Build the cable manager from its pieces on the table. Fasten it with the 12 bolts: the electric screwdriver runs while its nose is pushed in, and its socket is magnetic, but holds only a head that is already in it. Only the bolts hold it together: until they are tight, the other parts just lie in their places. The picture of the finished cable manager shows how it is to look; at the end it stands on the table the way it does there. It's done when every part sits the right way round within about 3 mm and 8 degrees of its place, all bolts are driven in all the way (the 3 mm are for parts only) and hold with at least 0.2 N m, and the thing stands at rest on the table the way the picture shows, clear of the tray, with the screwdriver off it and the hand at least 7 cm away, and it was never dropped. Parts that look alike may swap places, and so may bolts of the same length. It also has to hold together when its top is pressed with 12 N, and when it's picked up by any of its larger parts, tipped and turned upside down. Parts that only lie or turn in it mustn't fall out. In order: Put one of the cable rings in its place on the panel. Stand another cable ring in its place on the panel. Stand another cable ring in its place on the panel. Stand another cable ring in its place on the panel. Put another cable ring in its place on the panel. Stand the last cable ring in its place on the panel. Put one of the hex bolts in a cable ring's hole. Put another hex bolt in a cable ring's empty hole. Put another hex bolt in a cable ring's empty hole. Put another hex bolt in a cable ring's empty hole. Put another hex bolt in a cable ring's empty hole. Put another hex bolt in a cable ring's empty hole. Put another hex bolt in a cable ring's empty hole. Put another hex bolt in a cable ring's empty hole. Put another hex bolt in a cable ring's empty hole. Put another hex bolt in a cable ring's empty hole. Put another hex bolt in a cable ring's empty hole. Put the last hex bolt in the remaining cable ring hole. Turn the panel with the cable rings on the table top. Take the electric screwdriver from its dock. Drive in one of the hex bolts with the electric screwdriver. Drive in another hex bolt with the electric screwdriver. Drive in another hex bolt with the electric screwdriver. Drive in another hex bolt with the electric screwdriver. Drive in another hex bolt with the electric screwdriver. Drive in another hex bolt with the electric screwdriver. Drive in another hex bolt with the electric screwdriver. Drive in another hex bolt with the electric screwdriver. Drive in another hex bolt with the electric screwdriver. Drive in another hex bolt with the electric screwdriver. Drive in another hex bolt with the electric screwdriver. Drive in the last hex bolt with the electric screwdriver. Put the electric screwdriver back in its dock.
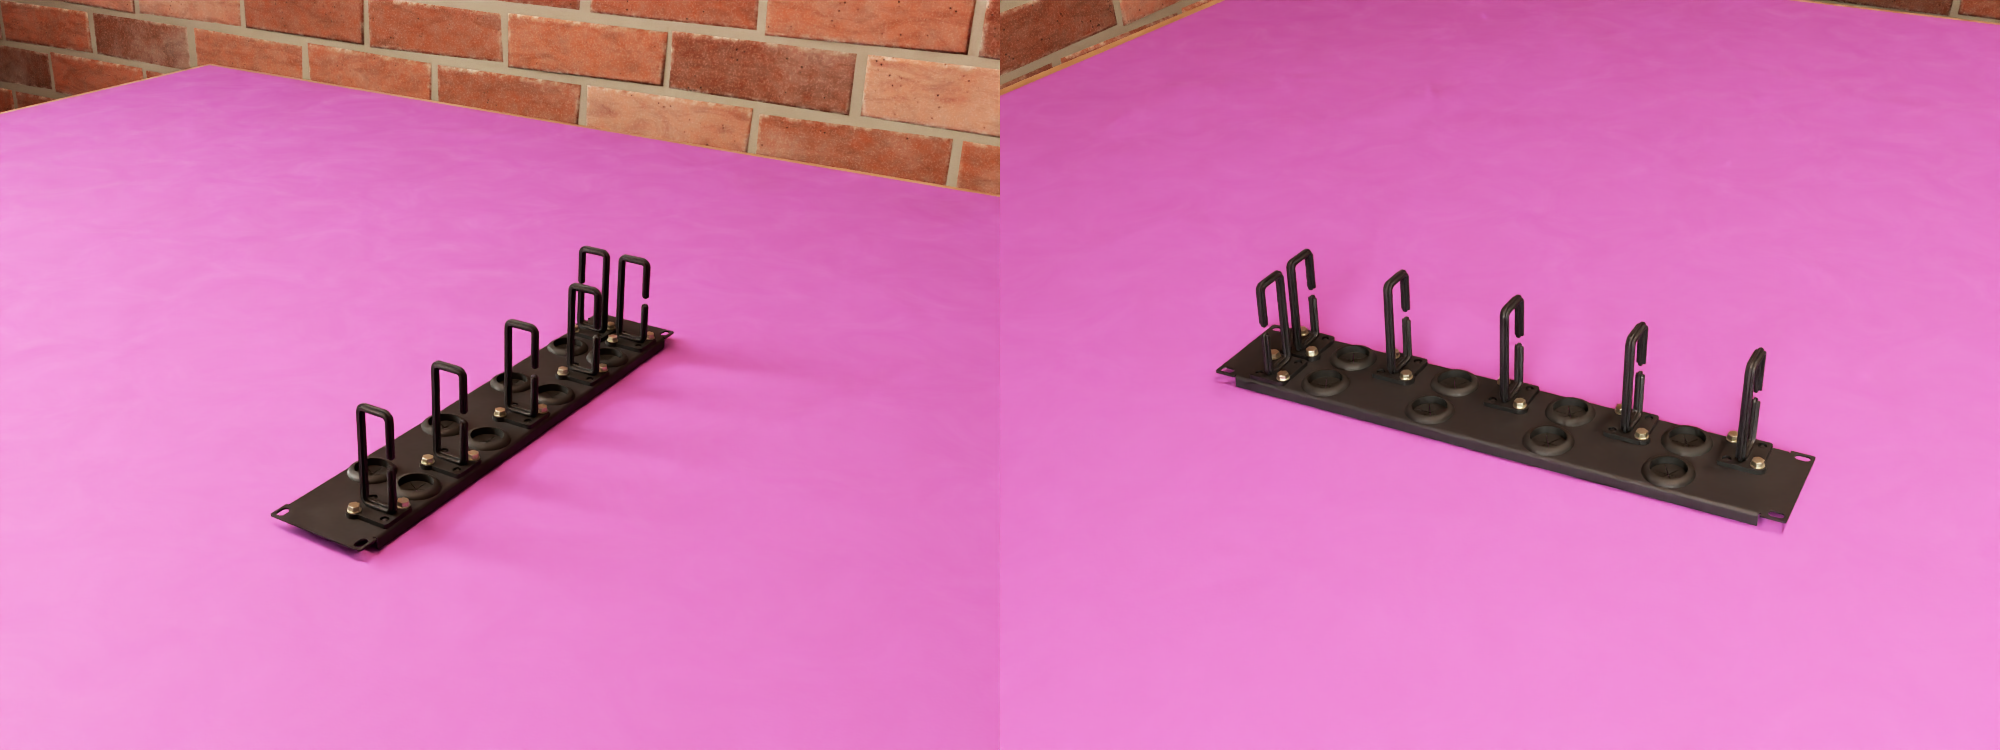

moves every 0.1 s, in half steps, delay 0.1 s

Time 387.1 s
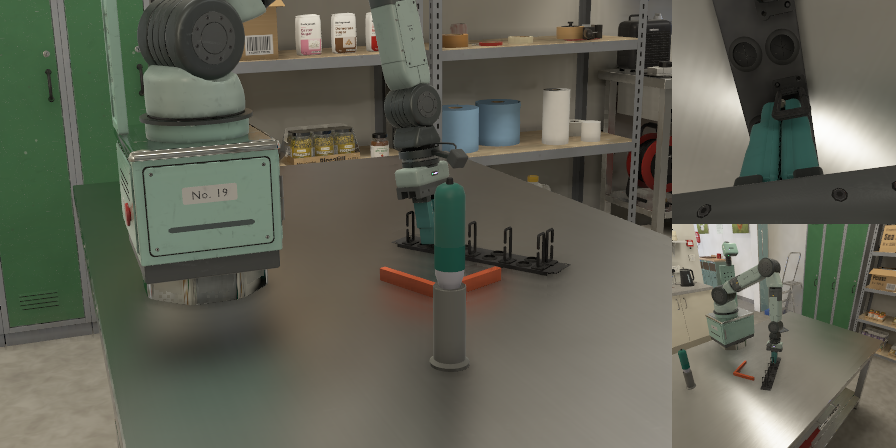C515 R537607620513599488436499423006e508471629

hold
hold
hold
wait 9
R500500500500500500515
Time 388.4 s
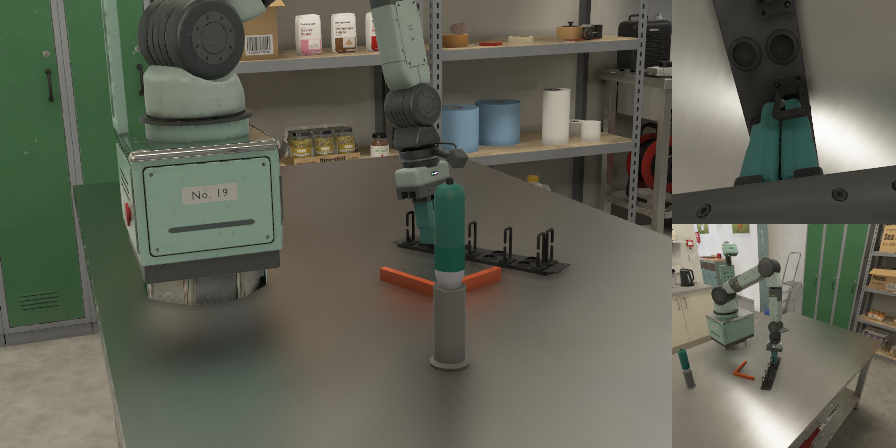C515 R537607620513599488436499423006e508471629

R500500500500500500505
hold
hold
hold
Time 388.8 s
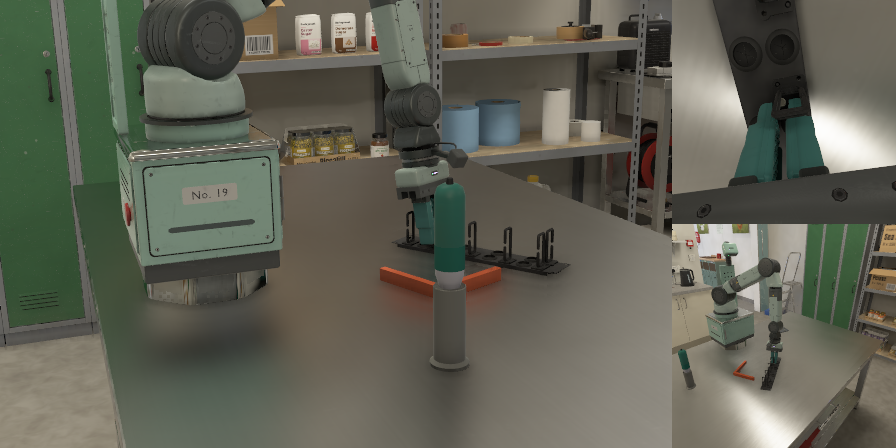C515 R537607620513599488436499423011e508471629

hold
hold
hold
hold
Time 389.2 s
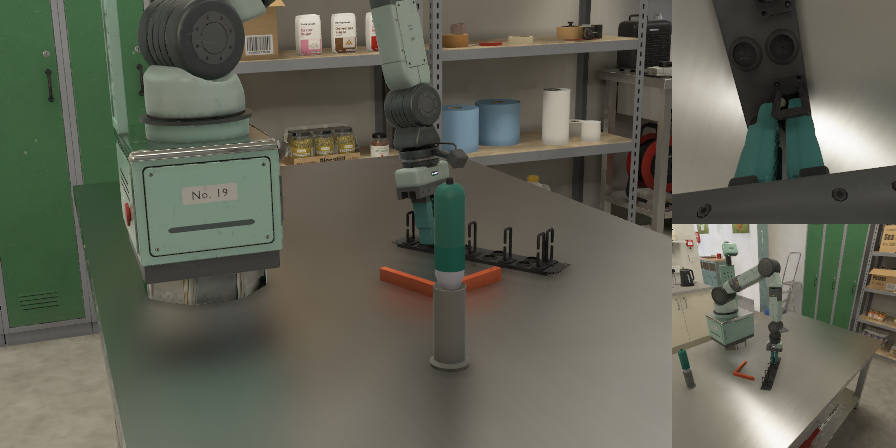C515 R537607620513599488436499423011e508471629

hold
hold
hold
hold
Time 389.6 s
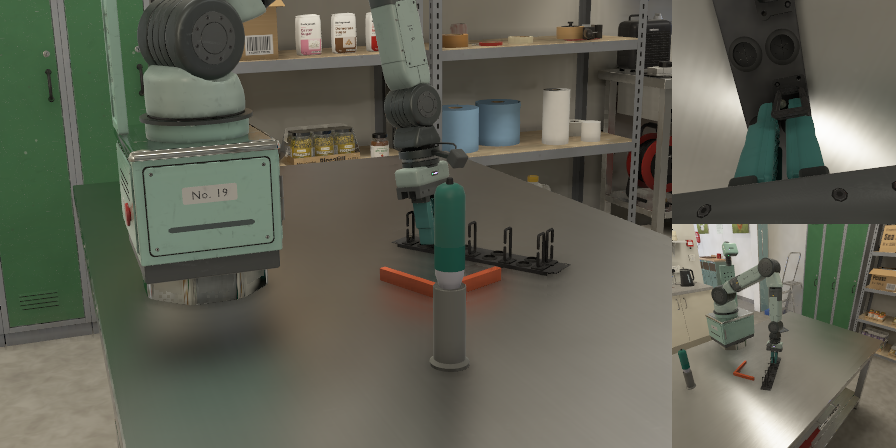C515 R537607620513599488436499423011e508471629

hold
hold
hold
hold
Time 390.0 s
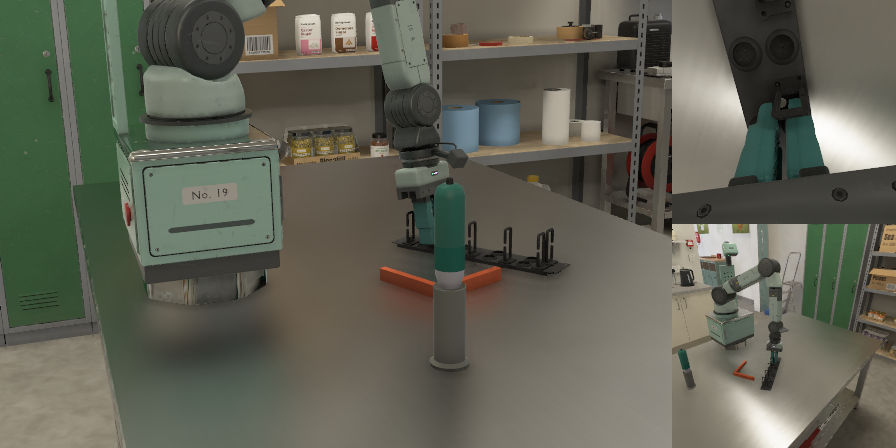C515 R537607620513599488436499423011e508471629

hold
hold
hold
hold
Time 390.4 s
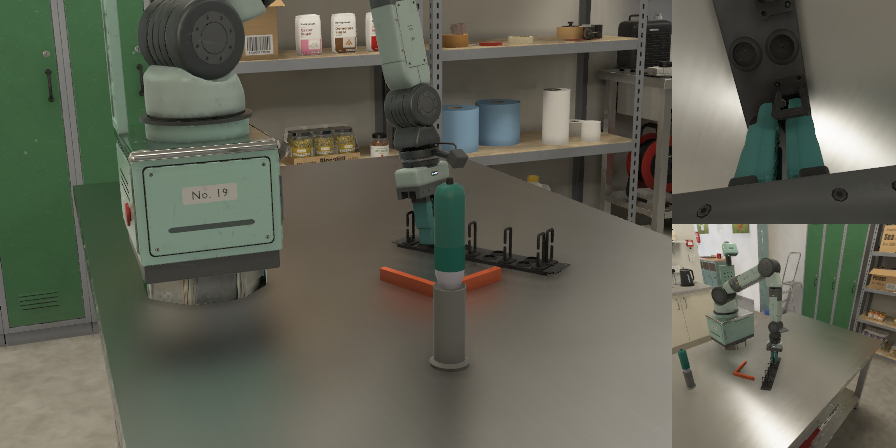C515 R537607620513599488436499423011e508471629

hold
hold
hold
hold
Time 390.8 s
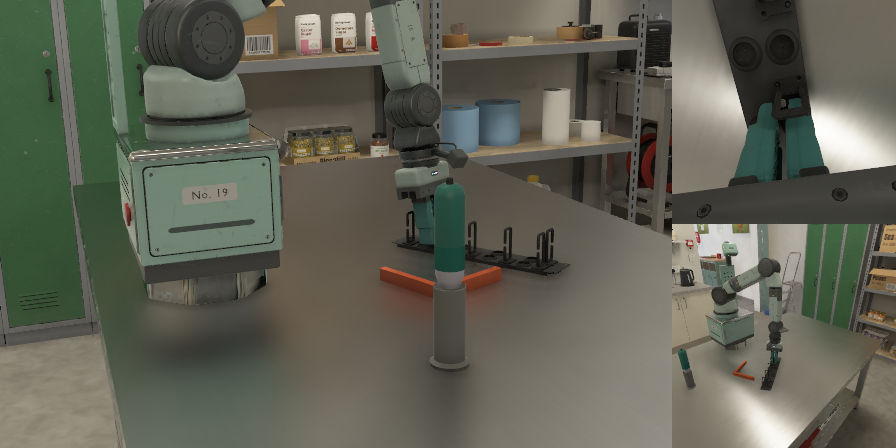C515 R537607620513599488436499423011e508471629

hold
hold
hold
hold
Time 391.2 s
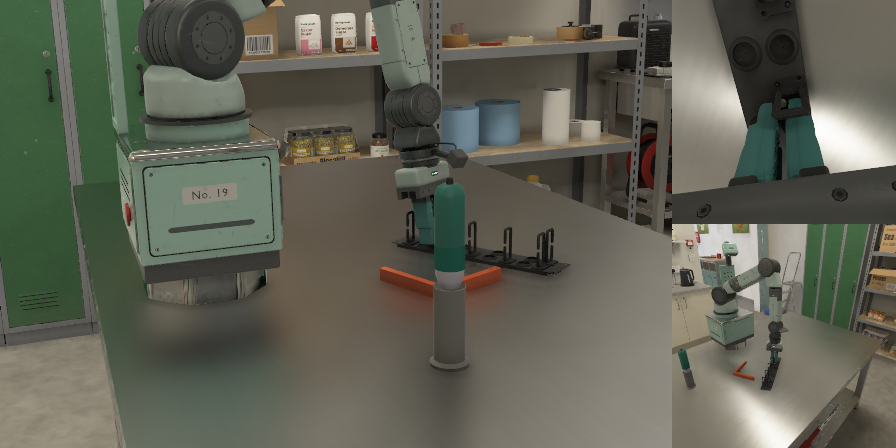C515 R537607620513599488436499423011e508471629

hold
hold
hold
hold
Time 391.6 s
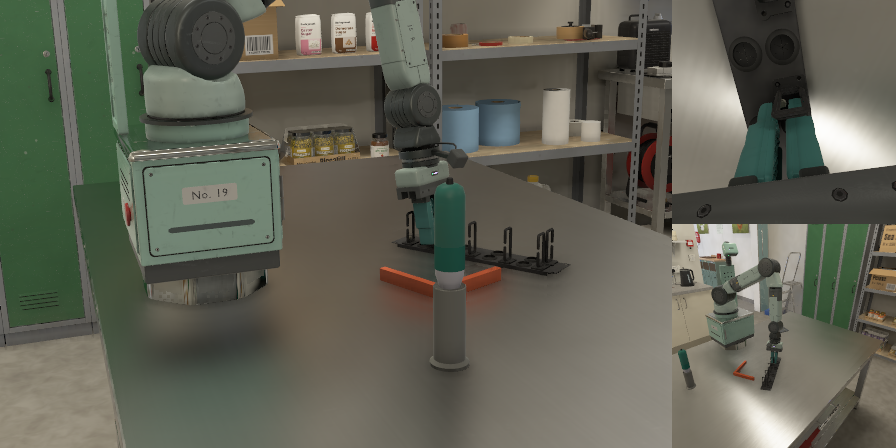C515 R537607620513599488436499423011e508471629

hold
hold
hold
hold
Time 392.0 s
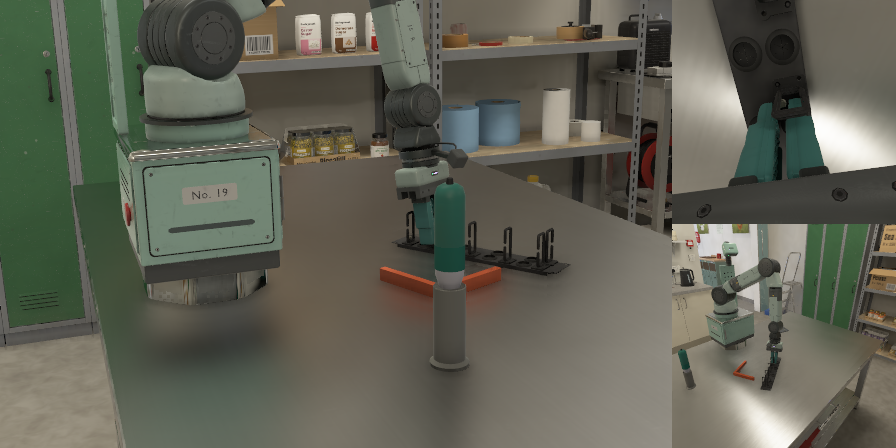C515 R537607620513599488436499423011e508471629

hold
hold
hold
hold
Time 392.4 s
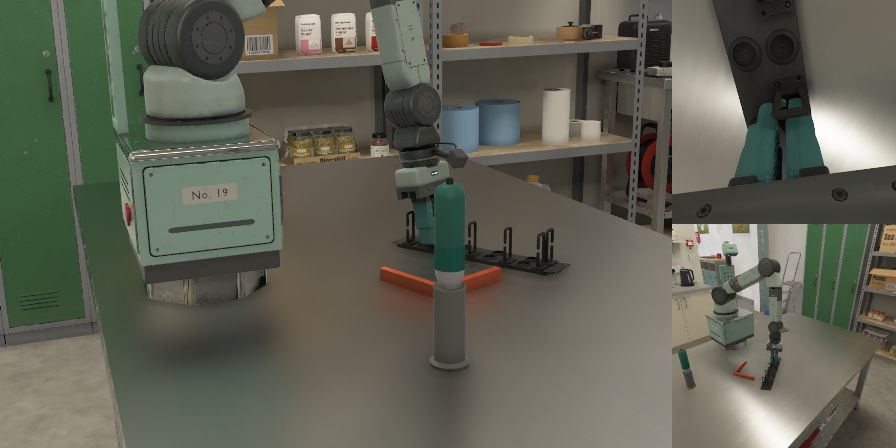C515 R537607620513599488436499423011e508471629

hold
hold
hold
hold
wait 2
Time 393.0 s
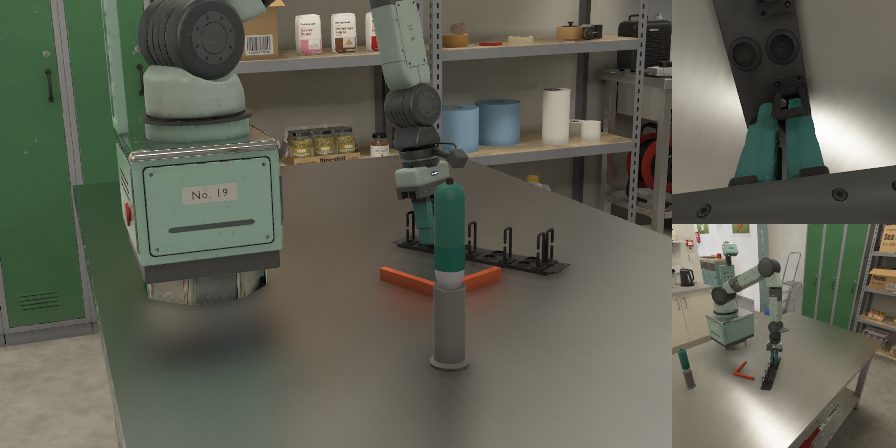C515 R537607620513599488436499423011e508471629

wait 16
R500498500
R498492500
R498482500
R498468500
R498450502
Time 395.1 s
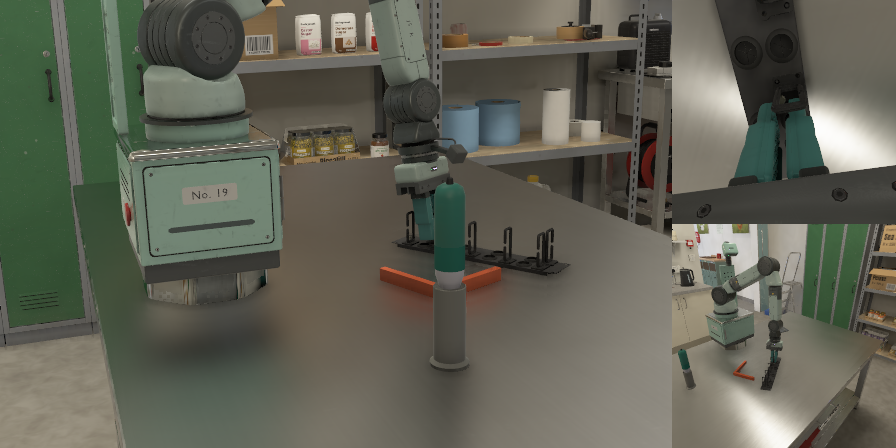C515 R537603620513599488436499423011e506467627

R496430503
R497414505e450432479
R495408507
R495410507
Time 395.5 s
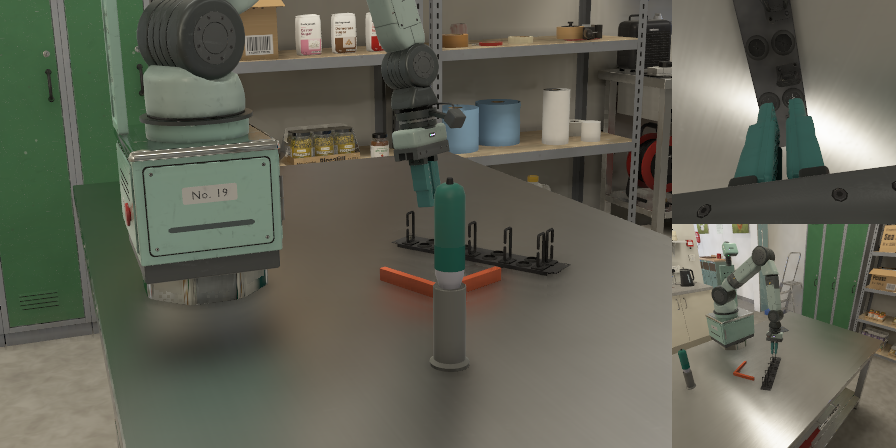C515 R536586622513599489436499423011e497454623

R492406503
R490406501
R491402505
R489404508
